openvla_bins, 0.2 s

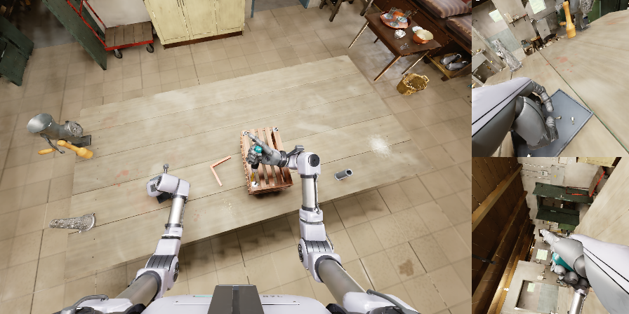R 39 3 546, -73 33 -60, -64 -63 44, 0, tips 68 94 79, 21 32 69, 5 29 62, -10 28 60, -27 39 71. L -408 151 858, -5 17 98, 97 -21 8, 1, tips 16 -35 109, 22 -57 109, 5 -44 74, -11 -40 66, -27 -38 60. Base. Head 0 69. Camera 869, 0 -36 -93

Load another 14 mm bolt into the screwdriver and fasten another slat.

128 128 128 128 128 128 1 128 128 128 128 128 128 128 128 128 128 128 128 128 128 128 128 127 132 128 128 128 3 128 128 128 128 128 128 128 128 128 128 128 128 128 128 128 128 128 128 128 128
